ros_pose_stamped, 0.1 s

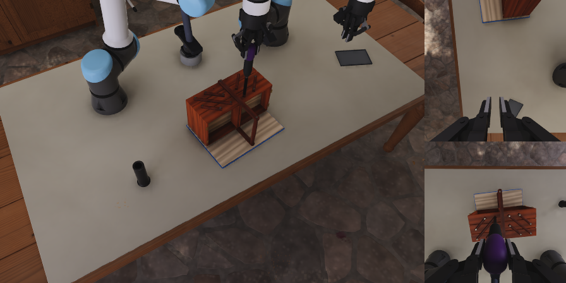R 433 3 386, 0 -1 -100, 0 -100 1, 34. L 477 392 322, 0 1 -100, -100 0 0, 14. Camera 1093 -509 1119, -48 27 -83, 49 87 0
right_pose: {position: {x: 0.4330, y: 0.0031, z: 0.3860}, orientation: {x: 1.000, y: 0.001, z: 0.000, w: 0.003}}
right_gripper: {position: 0.0344}
left_pose: {position: {x: 0.4767, y: 0.3917, z: 0.3224}, orientation: {x: -0.706, y: 0.708, z: 0.004, w: 0.001}}
left_gripper: {position: 0.0140}

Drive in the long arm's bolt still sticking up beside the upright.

right_pose: {position: {x: 0.4332, y: 0.0032, z: 0.3830}, orientation: {x: 1.000, y: 0.001, z: -0.002, w: 0.001}}
right_gripper: {position: 0.0246}
left_pose: {position: {x: 0.4767, y: 0.3918, z: 0.3223}, orientation: {x: -0.706, y: 0.708, z: 0.004, w: 0.001}}
